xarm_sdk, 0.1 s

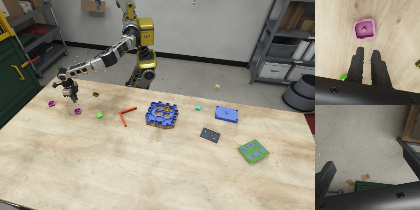R 302 -267 466, -1 0 -100, 0 100 0, 110. L 470 495 117, -1 0 -100, -27 -96 1, 13. Base. Camera 30 1474 983, -9 -70 -71, -99 13 0
right.set_servo_cartesian([301.6, -266.5, 466.3, -179.9, -0.4, -179.7])
right.set_gripper_position(850)
left.set_servo_cartesian([469.6, 495.2, 117.1, 179.6, 0.5, -15.6])
left.set_gripper_position(102)
base.move(0.0, 0.0, 0.0)

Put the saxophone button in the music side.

right.set_servo_cartesian([301.6, -266.6, 466.3, -179.9, -0.4, -179.8])
left.set_servo_cartesian([476.7, 512.3, 95.1, 180.1, 0.0, -1.6])
base.move(-0.1, -0.1, 0.0)
